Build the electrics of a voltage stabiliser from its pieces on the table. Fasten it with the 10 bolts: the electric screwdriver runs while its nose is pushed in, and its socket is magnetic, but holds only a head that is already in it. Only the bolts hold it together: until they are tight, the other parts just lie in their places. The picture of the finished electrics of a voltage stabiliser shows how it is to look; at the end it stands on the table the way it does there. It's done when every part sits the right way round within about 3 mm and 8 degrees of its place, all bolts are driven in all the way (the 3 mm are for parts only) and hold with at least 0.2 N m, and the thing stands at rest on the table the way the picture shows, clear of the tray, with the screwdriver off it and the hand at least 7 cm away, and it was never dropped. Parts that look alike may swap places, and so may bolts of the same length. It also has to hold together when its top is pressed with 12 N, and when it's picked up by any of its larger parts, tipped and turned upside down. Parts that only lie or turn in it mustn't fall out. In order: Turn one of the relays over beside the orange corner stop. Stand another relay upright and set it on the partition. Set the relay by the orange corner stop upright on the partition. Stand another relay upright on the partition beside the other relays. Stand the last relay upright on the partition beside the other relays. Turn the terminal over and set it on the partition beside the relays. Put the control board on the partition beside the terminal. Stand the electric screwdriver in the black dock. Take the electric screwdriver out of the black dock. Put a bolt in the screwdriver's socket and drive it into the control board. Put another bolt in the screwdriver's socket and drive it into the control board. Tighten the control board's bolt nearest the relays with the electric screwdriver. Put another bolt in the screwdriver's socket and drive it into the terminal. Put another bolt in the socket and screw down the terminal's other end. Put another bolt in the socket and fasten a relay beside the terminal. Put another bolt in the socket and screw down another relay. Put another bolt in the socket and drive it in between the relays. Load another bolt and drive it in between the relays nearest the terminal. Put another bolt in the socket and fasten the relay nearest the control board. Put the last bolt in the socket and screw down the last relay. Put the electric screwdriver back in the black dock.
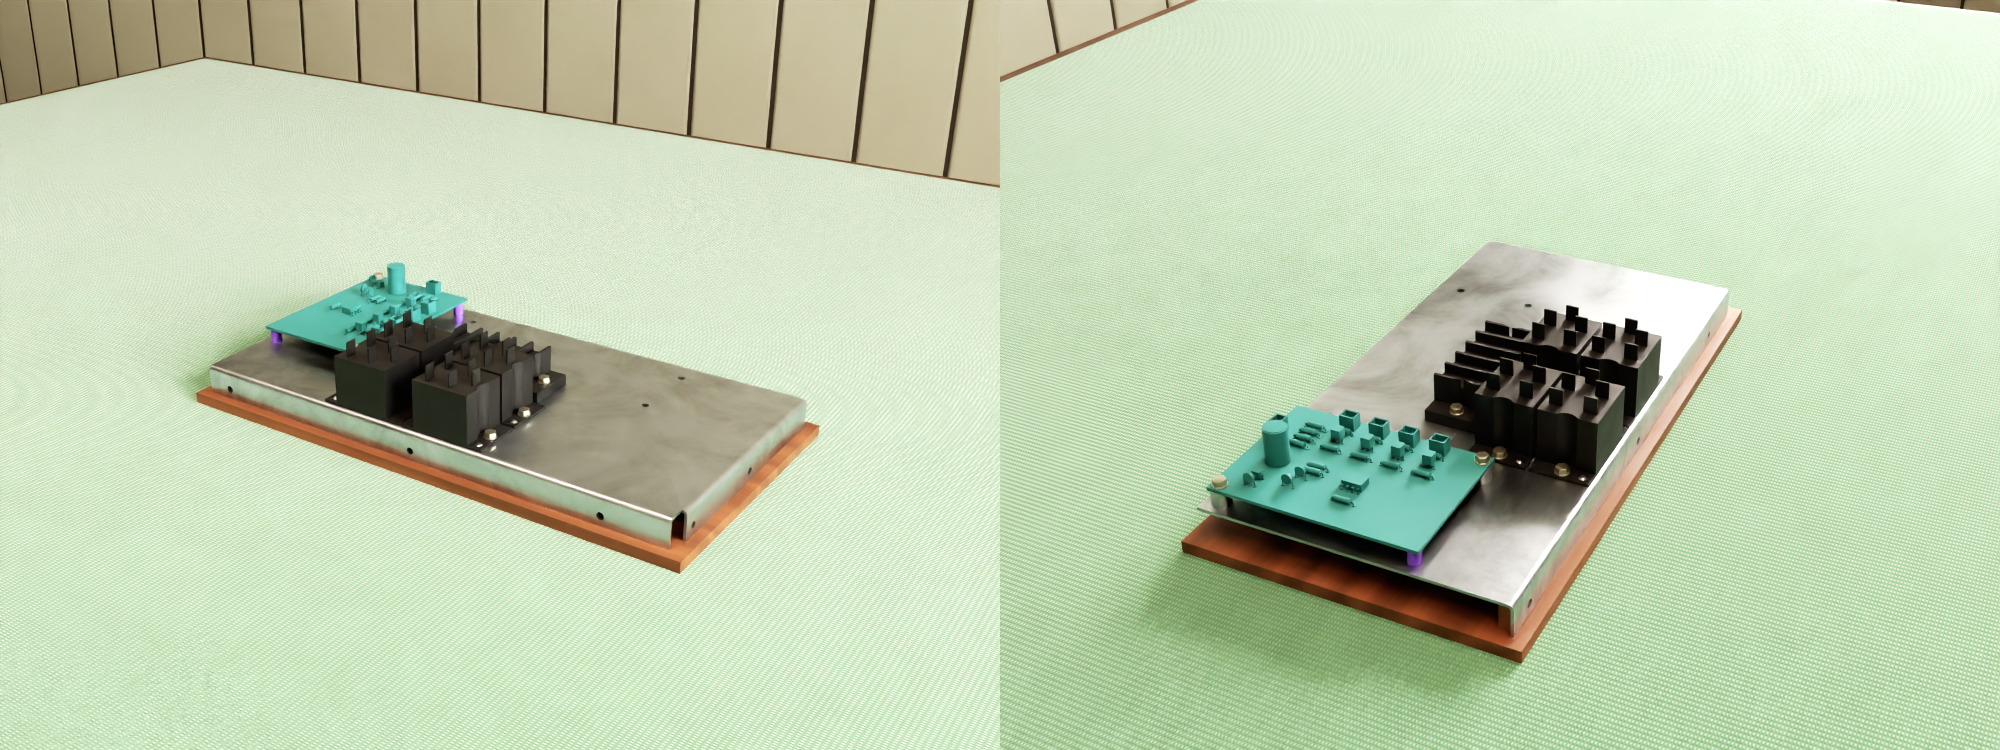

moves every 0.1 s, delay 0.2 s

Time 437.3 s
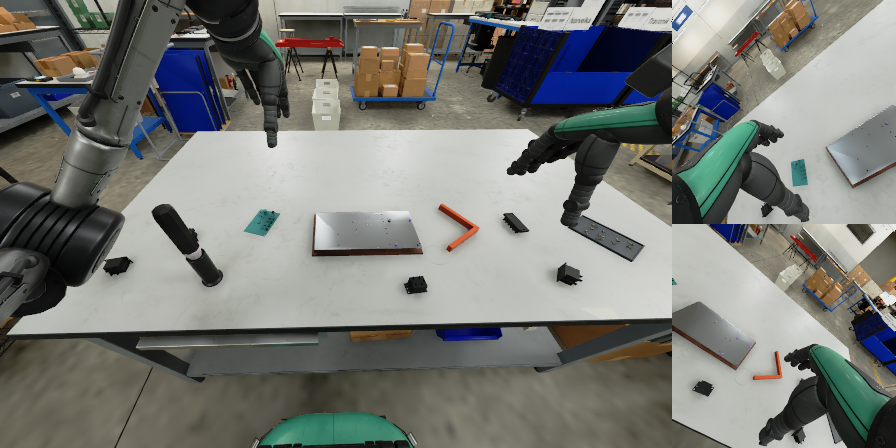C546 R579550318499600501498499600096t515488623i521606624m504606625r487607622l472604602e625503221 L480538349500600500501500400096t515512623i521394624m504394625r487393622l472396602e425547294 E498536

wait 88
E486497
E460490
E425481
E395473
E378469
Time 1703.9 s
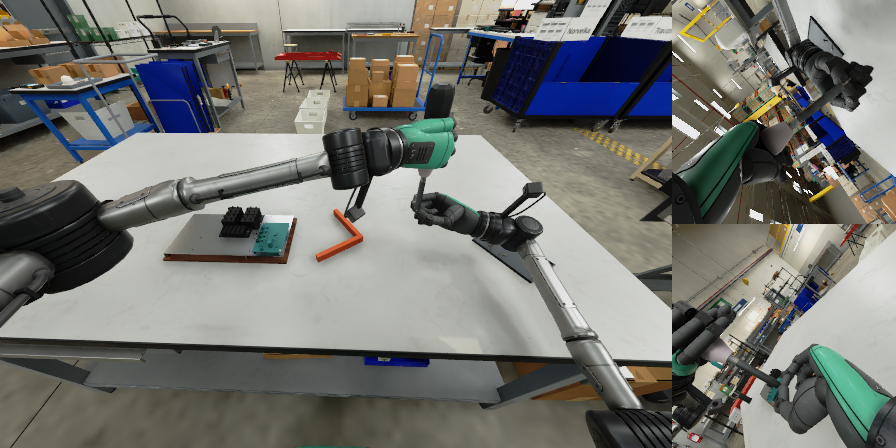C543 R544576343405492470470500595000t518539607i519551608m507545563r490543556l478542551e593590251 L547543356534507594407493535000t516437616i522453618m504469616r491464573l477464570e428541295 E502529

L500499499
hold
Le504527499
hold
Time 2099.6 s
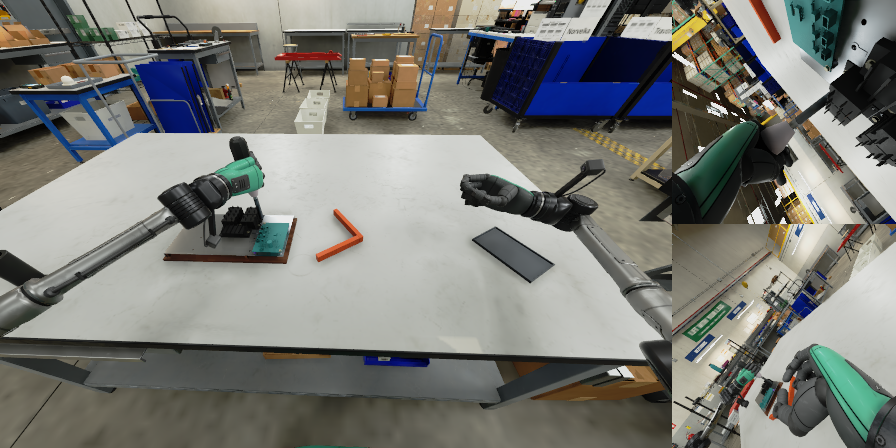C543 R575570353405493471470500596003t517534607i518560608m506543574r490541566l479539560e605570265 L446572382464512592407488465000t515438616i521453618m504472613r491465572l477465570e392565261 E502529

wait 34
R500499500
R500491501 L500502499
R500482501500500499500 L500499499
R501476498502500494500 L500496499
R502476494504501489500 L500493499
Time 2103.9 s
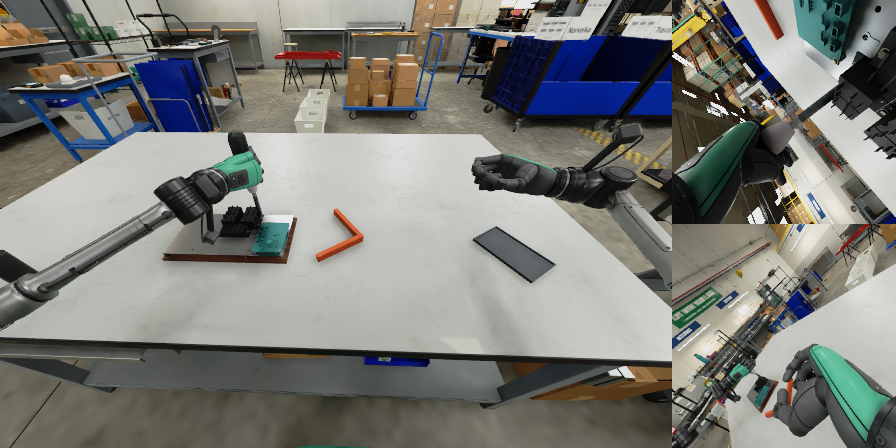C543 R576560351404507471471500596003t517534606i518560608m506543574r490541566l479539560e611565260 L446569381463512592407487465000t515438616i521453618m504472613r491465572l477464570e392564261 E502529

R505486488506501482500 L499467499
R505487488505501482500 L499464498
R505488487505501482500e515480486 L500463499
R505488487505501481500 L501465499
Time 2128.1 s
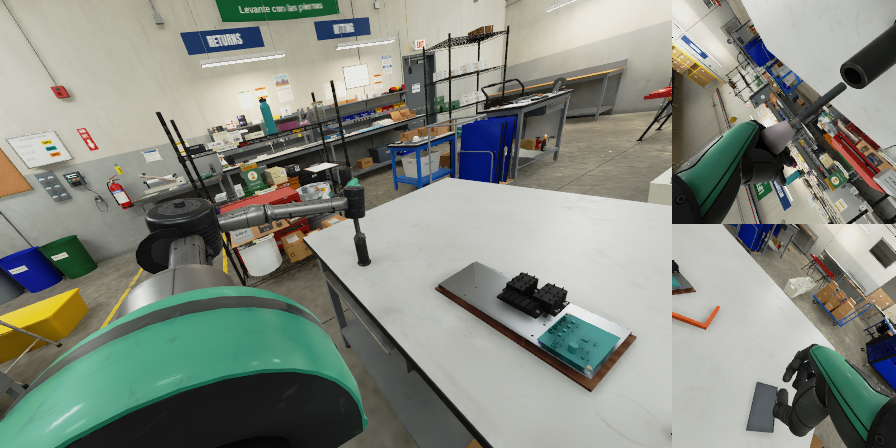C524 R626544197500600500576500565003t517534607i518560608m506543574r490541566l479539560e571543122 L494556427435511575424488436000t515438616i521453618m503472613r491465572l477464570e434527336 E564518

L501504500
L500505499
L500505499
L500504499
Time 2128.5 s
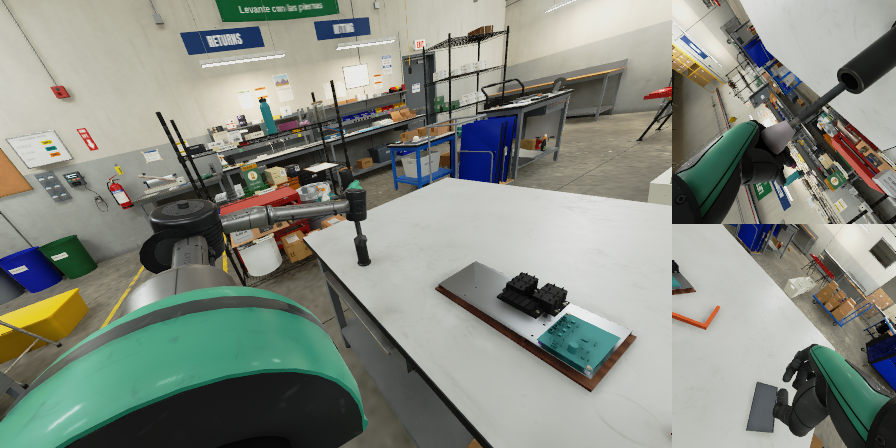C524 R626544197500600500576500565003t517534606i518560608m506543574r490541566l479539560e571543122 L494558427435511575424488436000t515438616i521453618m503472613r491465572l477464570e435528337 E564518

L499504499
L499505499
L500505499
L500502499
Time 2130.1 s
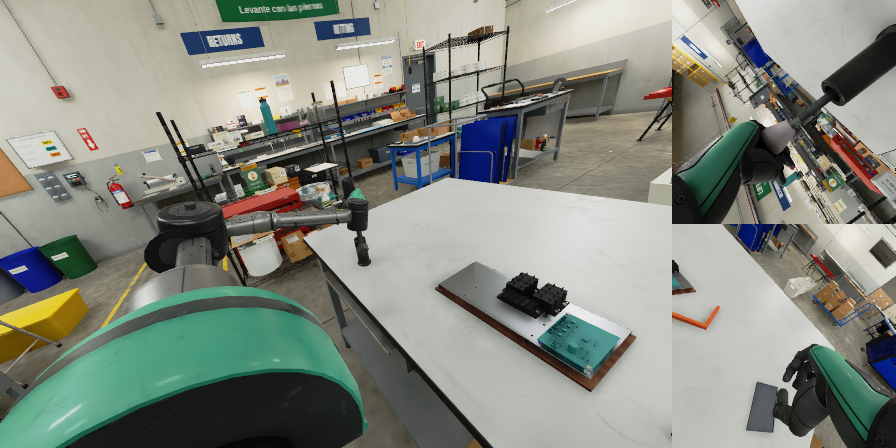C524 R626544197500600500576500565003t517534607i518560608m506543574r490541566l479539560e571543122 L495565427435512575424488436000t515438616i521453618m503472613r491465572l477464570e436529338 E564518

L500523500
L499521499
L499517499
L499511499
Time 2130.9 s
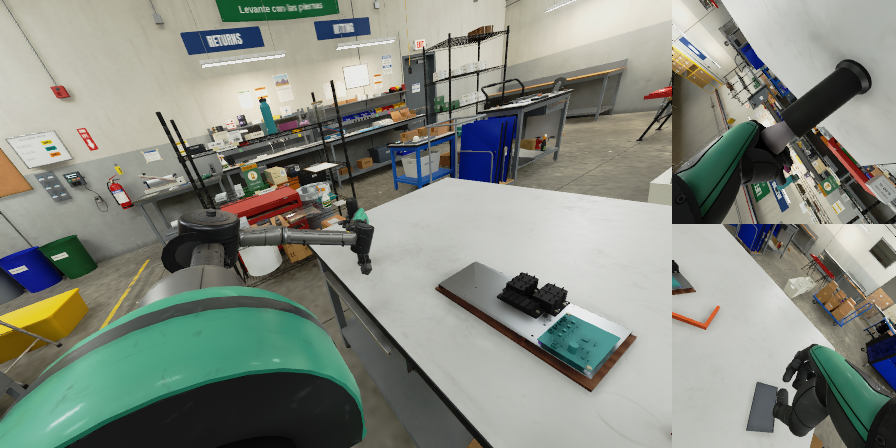C524 R626544197500600500576500565003t517534607i518560608m506543574r490541566l479539560e571543122 L494580427435511575424487436000t515438616i521453618m503472613r491465572l477464570e439534340 E564518

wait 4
L500500499t511487492
L500502499
L500503499
L500503499
L500503499
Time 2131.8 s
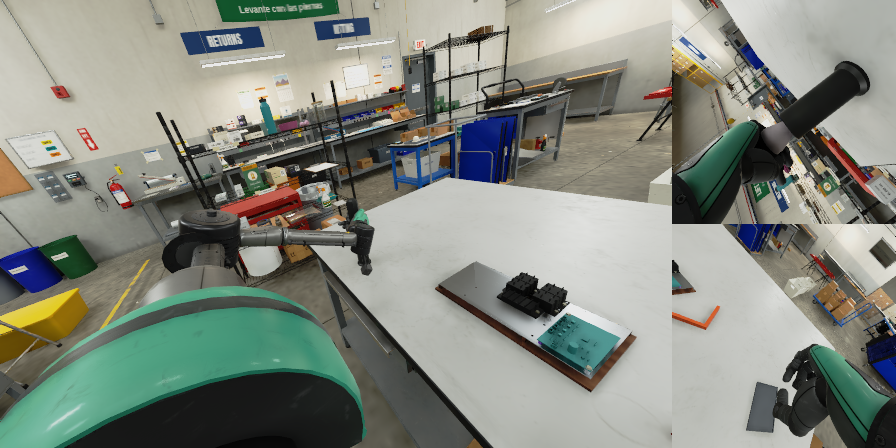C524 R626544197500600500576500565003t517534607i518560608m506543574r490541566l479539560e571543122 L494581427435511575424487436000t515438616i521453618m503472613r491465572l477464570e439534340 E564518

L500503499
L499503499
L499504499
L500499500
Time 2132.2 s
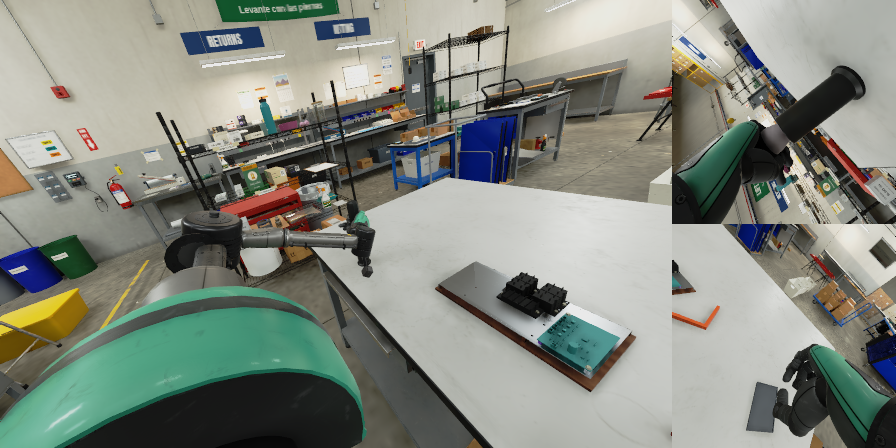C524 R626544197500600500576500565003t517534607i518560608m506543574r490541566l479539560e570543122 L494583427435512575424488436000t515438617i521453618m503472613r491465572l477464570e440535341 E564518

hold
hold
hold
hold
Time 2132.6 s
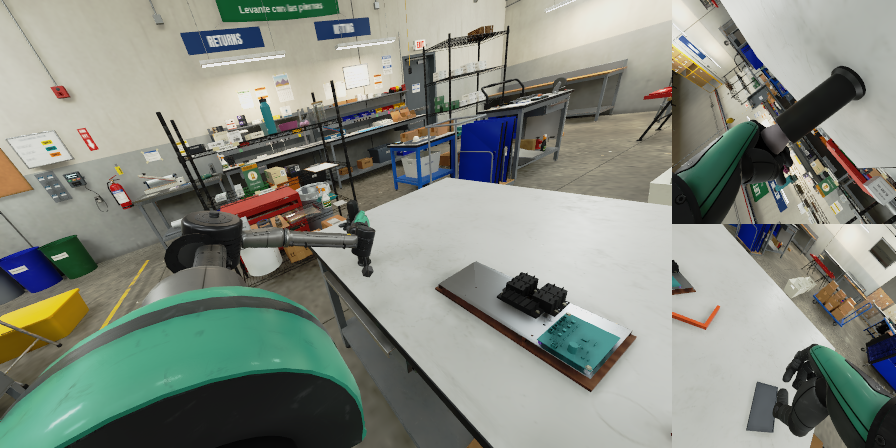C524 R626544197500600500576500565003t517534606i518560608m506543574r490541566l479539560e571543122 L494583427435512575424488436000t515438617i521453618m503472613r491465572l477464570e440535341 E564518

L499499499
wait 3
L499499500500500500500t508487492i499508496l501496491
Lt506496498i500501501m501496503r500497493
Lt502520508i500479509m503476512r500501505l502499497
Lt498549512i500458510m503449516r498484535l501495518
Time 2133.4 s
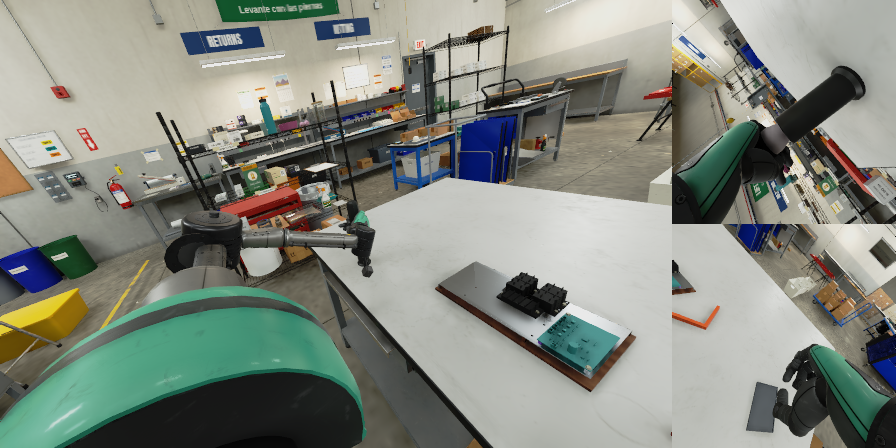C524 R626544197500600500576500565003t517534607i518560608m506543574r490541566l479539560e570543122 L494583427435512575424488436000t516438616i523453618m503471613r491465572l477464570e440535341 E564518

Lt498569508i499447504m503431511r496454550l497469537
Lt498565509i499459502m501434508r497435540l495442532
L500500500t499534497i497479495m498467497r499450514l495444513
Lt500517496i498491497m497487497
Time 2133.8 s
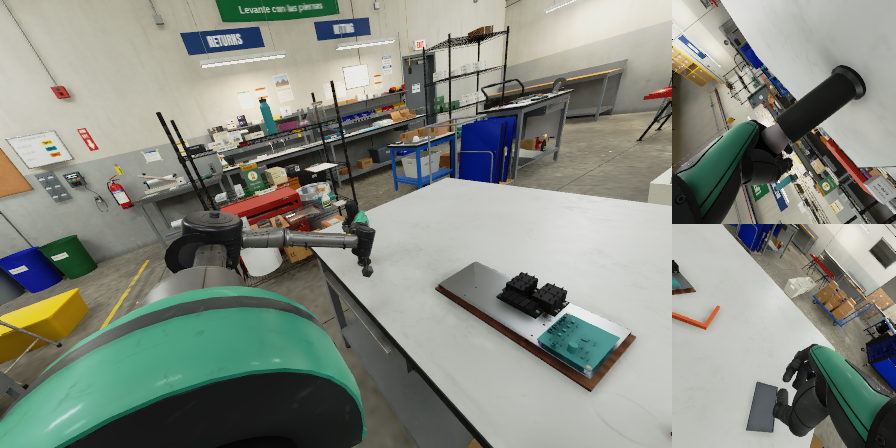C524 R626544197500600500576500565003t517534607i518560608m506543574r490541566l479539560e570543122 L494582427435512575424488436034t516472628i524417629m506429629r489450608l478457592e440535341 E564518

Lm498495499r500488497l500486495
hold
hold
Lr500498500l499498499
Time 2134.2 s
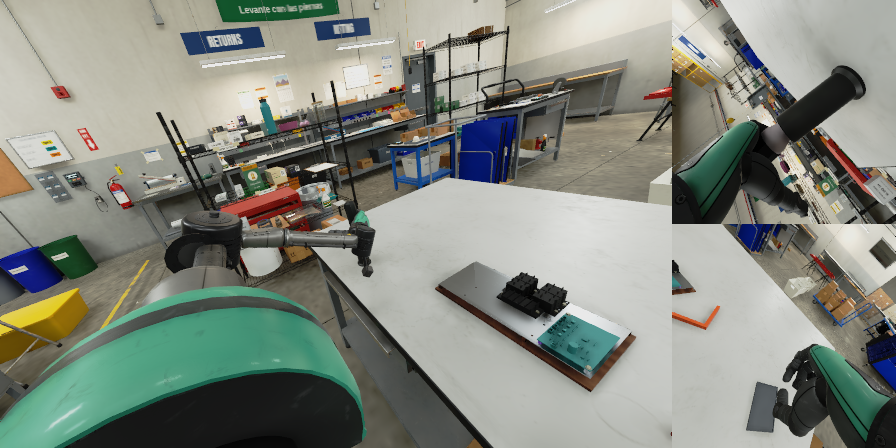C524 R626544197500600500576500565003t517534607i518560608m506543574r490541566l479539560e571543122 L494583427435512575424488436096t515510624i521399626m504394625r488399622l473401605e440535341 E564518

hold
L503499495
L509498489
L516497482
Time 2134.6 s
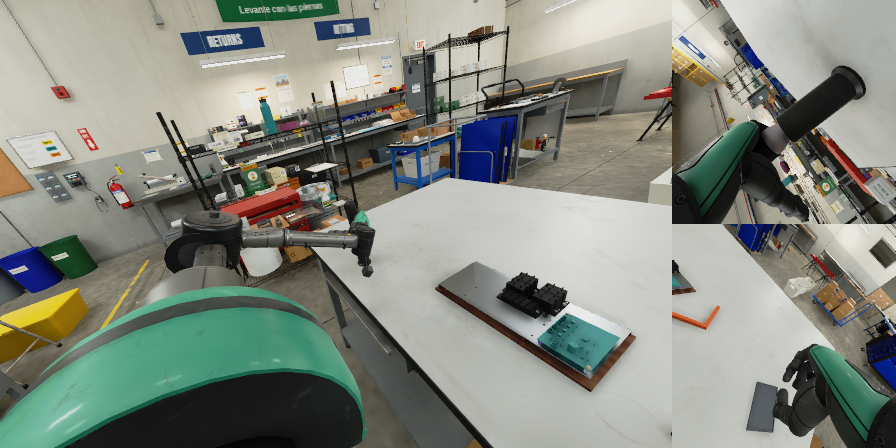C524 R626544197500600500576500565003t517534606i518560608m506543574r490541566l479539560e571543122 L494583427435512575424488436096t515512623i521398625m504394625r487393621l472397603e440535341 E564518

L522497477
L525496473
L525495472
L522496474
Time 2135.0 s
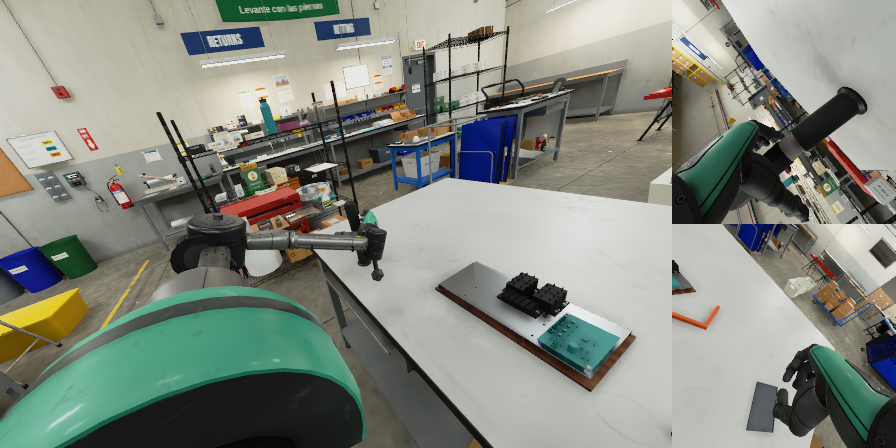C524 R626544197500600500576500565003t517534606i518560608m506543574r490541566l479539560e571543122 L502582419435512575424488436096t515512623i521398625m504394625r487393622l472397603e441537341 E564518

L517497479
L510498487
L504499495
hold
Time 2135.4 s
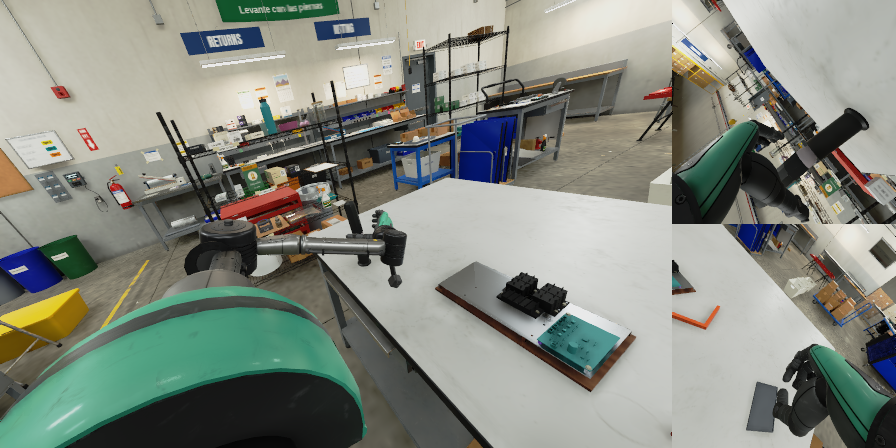C524 R626544197500600500576500565003t517534606i518560608m506543574r490541566l479539560e571543122 L510580409435512575424488436096t515512623i521398625m504394625r487393622l472397603e444541343 E564518

hold
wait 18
E489503
E464510
E431519
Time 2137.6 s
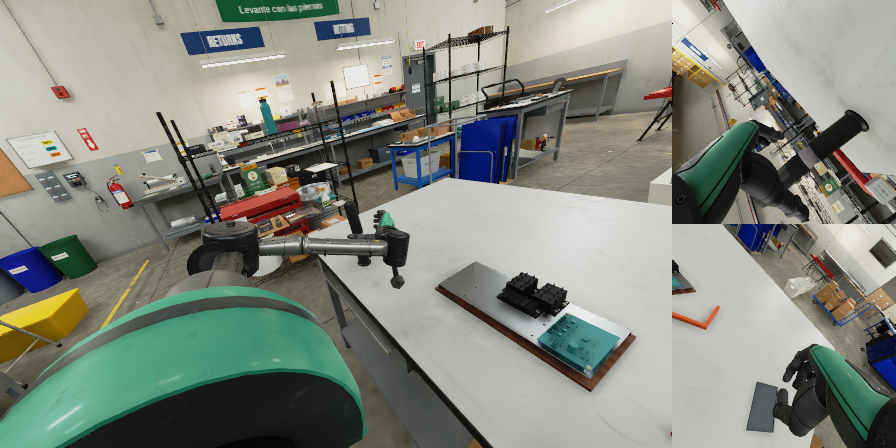C524 R626544197500600500576500565003t517534607i518560608m506543574r490541566l479539560e571543122 L510580408435512575424488436096t515512623i521398625m504394625r487393622l472397603e445542343 E564518

E402527
E390531
E398529
E426521
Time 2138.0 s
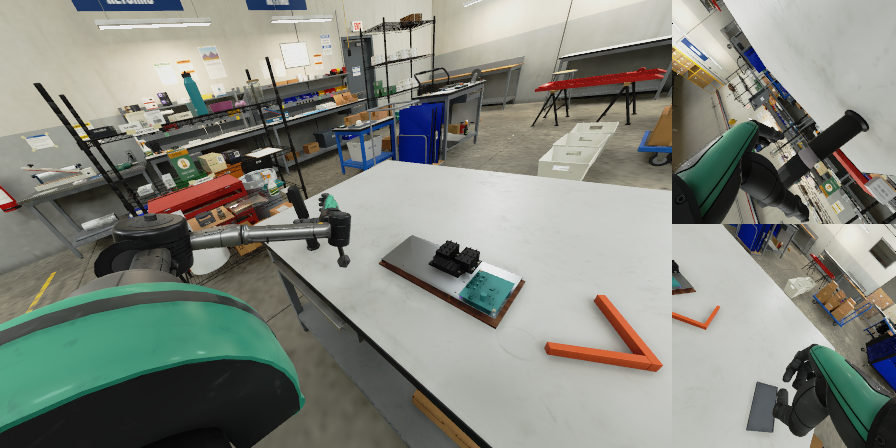C532 R631541234500600501554500584003t517534607i518560608m506543574r490541566l479539560e599540146 L460577404416512553446488417096t515512623i521398625m504394625r487393622l472397603e415539323 E547523

hold
hold
hold
hold
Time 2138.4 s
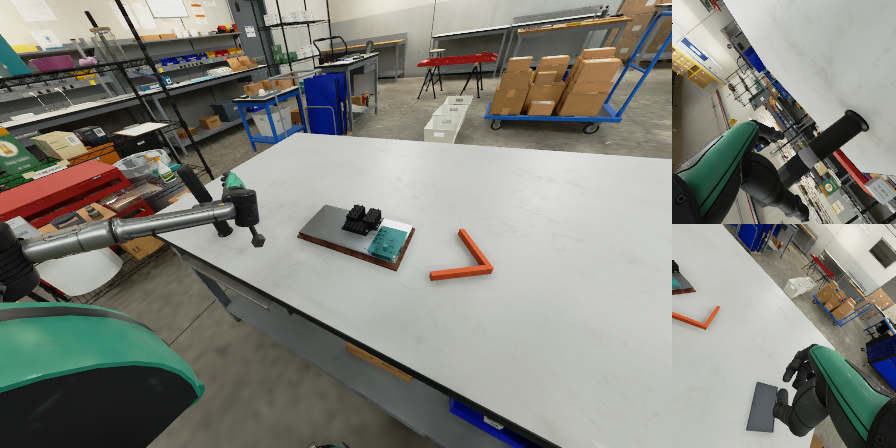C540 R624538273500600500527500596003t517534606i518560608m506543574r490541566l479539560e619537180 L409574383404512525473488404096t515512623i521398625m504394625r487393622l472397603e391536292 E530528

hold
hold
hold
hold
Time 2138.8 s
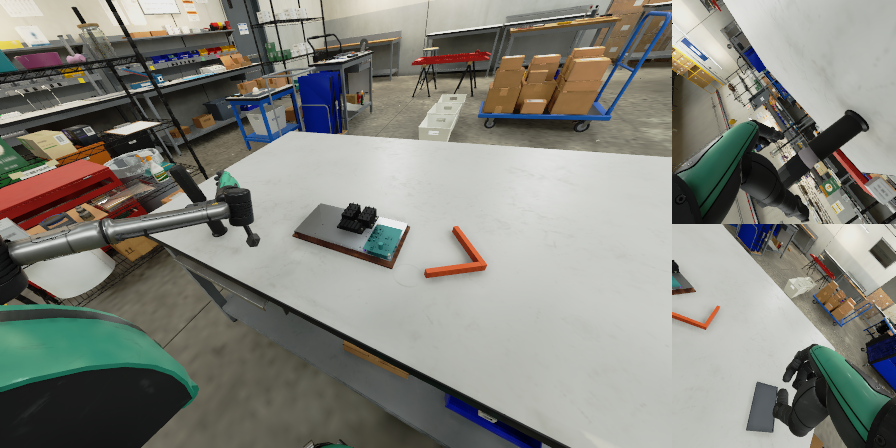C540 R623538274500600500526500597003t517534606i518560608m506543574r490541566l479539560e620537181 L408574382404512524474488404096t515512623i521398625m504394625r487393622l472397603e391536291 E529528

hold
hold
hold
hold
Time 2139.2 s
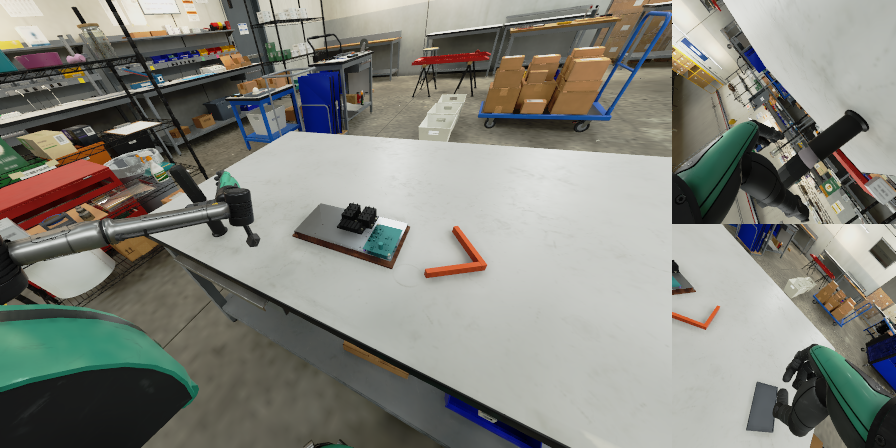C540 R623538274500600500526500597003t517534607i518560608m506543574r490541566l479539560e620537181 L408574382404512524474488404096t515512623i521398625m504394625r487393622l472397603e391536291 E529528

done
